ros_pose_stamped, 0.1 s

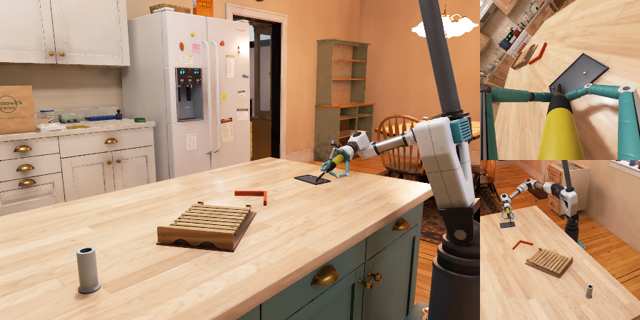R 631 -235 33, 18 87 -46, 14 -48 -86, 20, tips 0 -17 166, 15 7 166, -13 7 166. Base. Camera -206 1283 446, 66 -73 -20, -74 -67 -1
pose: {position: {x: 0.6308, y: -0.2348, z: 0.0327}, orientation: {x: -0.853, y: -0.014, z: -0.115, w: 0.509}}
gripper: {position: 0.0198}
thumb: {thumb_x: 0.0000, thumb_y: -0.0172, thumb_z: 0.1659}
index: {index_x: 0.0153, index_y: 0.0074, index_z: 0.1659}
middle: {middle_x: -0.0130, middle_y: 0.0067, middle_z: 0.1658}
base: {forward: 0.0000, left: 0.0000, turn_left: 0.000}

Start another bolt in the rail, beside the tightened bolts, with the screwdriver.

pose: {position: {x: 0.6332, y: -0.2268, z: 0.0320}, orientation: {x: -0.855, y: -0.014, z: -0.114, w: 0.506}}
gripper: {position: 0.0052}
thumb: {thumb_x: 0.0000, thumb_y: 0.0057, thumb_z: 0.1500}
index: {index_x: -0.0121, index_y: -0.0094, index_z: 0.1425}
middle: {middle_x: 0.0060, middle_y: -0.0043, middle_z: 0.1508}
base: {forward: -0.0001, left: 0.0001, turn_left: 0.000}
